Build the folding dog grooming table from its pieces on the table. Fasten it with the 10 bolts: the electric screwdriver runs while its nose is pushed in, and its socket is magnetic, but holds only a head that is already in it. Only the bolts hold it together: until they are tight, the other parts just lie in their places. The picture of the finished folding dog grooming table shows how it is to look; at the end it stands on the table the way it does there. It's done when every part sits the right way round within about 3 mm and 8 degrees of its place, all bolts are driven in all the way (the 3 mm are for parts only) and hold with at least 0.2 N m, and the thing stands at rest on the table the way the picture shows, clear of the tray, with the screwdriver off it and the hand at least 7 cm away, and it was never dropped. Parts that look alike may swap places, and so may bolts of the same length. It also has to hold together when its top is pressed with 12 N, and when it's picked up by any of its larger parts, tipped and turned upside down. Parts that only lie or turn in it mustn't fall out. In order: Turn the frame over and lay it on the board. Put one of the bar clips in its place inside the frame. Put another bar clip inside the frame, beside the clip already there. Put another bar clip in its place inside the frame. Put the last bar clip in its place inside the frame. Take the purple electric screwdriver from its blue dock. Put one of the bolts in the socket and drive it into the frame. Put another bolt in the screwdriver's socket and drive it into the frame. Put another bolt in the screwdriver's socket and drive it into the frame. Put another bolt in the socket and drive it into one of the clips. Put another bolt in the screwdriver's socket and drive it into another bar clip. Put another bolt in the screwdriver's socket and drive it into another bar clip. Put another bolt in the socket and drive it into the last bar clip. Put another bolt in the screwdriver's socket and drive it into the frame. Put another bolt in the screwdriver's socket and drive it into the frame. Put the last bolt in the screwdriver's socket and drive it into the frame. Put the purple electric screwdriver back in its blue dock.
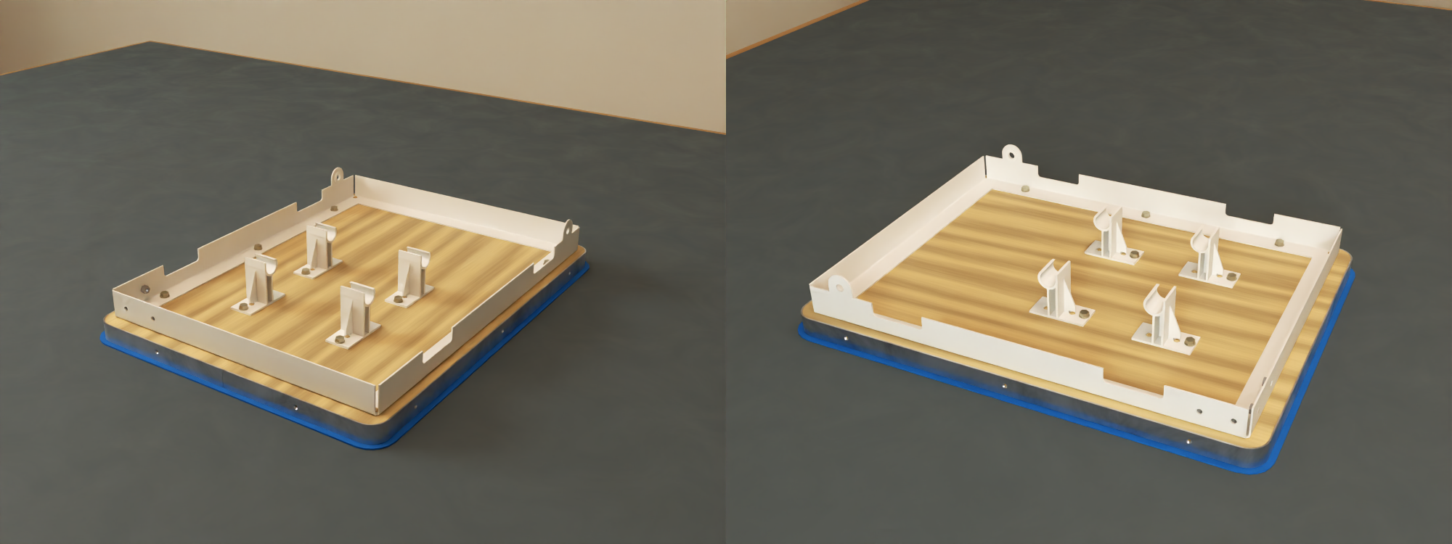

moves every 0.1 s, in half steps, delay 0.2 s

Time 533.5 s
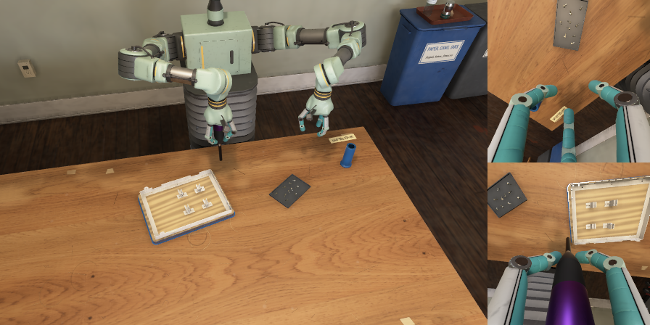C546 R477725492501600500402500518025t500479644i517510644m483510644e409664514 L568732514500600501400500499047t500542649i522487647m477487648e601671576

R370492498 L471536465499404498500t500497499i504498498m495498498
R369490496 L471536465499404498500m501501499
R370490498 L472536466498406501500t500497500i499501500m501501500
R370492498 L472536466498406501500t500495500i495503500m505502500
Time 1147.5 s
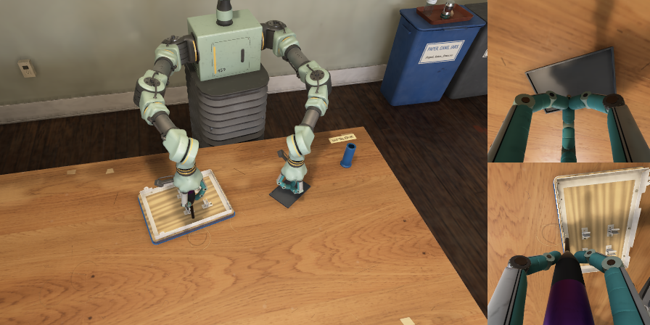C546 R457748443499600503520497598024t500478644i517508644m483508644e423684504 L548781481500600500549500587000t500508632i507496632m493496632e571703546

Rt502525485
Rt502525485
Rt502525485
Rt502525485
Rt502525485
Rt502525485
Rt502525485
Rt502525485
Rt502525485
Rt502525485
Rt502525485
Rt502525485
Rt502525485
Rt502525485
Rt502525485
Rt502525485
R501492506t502525485 L502494504
R501484506t502525485 L502486504
R501472506t502525485 L502470504
R500458504t502525485 L500446504500502500500
R502444505500498500500t502525485 L497428508497514503500
R507432510500496500500t502525485 L494428511492542512500
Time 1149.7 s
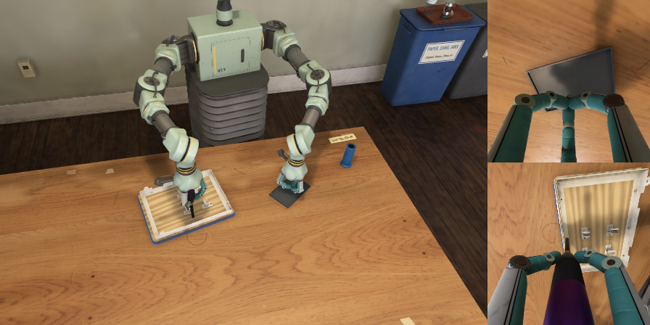C546 R457747443499600503520497598024t500478644i517508644m483508644e423683504 L549779481500600500549500587000t500508632i507496632m493496632e571701546

R514422516500490500500t502525485 L492438517487570519500
R521416523500484500500t502525485 L491454519481586521500
R532418534500474500500t502525485 L489466520476592519500
R547428547498464501500t502525485 L489474520473592518500
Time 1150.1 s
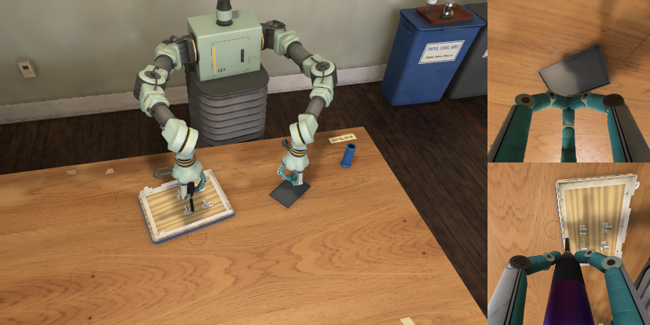C546 R458737444499600503518497598024t500478644i517508644m483508644e425678505 L547768482494600497565506575000t500508632i507496632m493496632e577695549

R560444561497454499500t502525485 L487478519470592517500
R567458569499446498500t502525485 L487480519465590515500
R571468572499442498500t502525485i469478471 L487484519463588514500
R575472572500440500500t502525485 L487486519457588512500
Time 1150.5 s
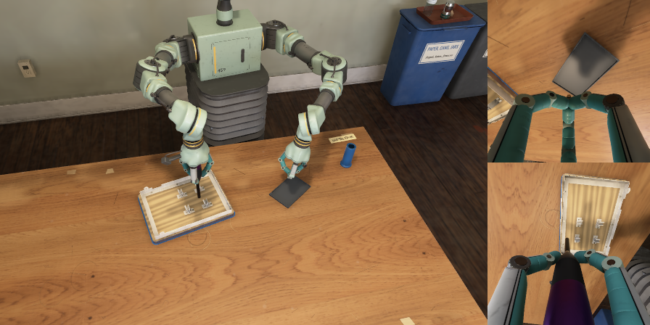C546 R465724450498600502499498600024t500478644i517508644m483508644e425669507 L545763484479597489593523528000t500508632i507496632m493496632e586694555

R577474571499442498500t502525486i469479472 L487486519455586511500
R577476571499442498500t502525485 L487486519451584508500
R575478572499442498500t502525486 L487486519449582507500
R575478572500440500500t502525485 L485488520445582504500
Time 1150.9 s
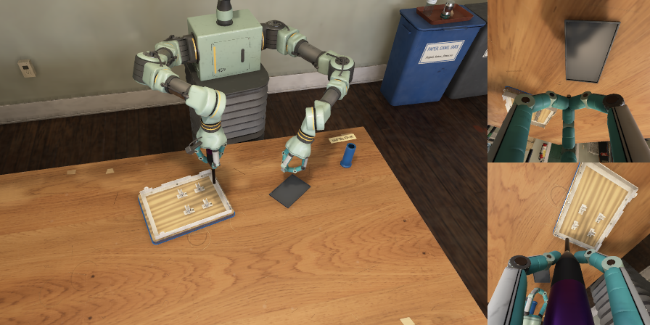C546 R478720462498600501464498593024t500478645i517508644m483508644e426664509 L542760487464591481591530471000t500508632i507496632m493496632e595698561

R574476570500440500500t502525485 L485490520443580503500
R574476570500442500500t502525485 L487490519437576501500
R574474570499442498500t502525485 L487490519435574500500
R574476570499442498500t502525485 L485490520432572499500i494501497
